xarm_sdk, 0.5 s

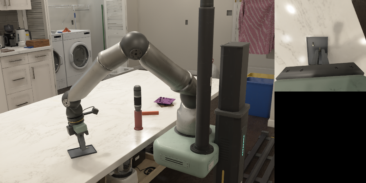R 407 322 30, -6 -12 -99, -91 42 0, 9. Base. Camera -466 1115 604, 56 -78 -28, -82 -58 -3
arm.set_servo_cartesian([406.6, 322.4, 29.7, -180.0, -7.8, -115.0])
arm.set_gripper_position(68)
base.move(0.0, 0.0, 0.0)

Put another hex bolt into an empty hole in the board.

arm.set_servo_cartesian([412.8, 306.2, 55.6, -180.0, -6.5, -114.3])
arm.set_gripper_position(61)
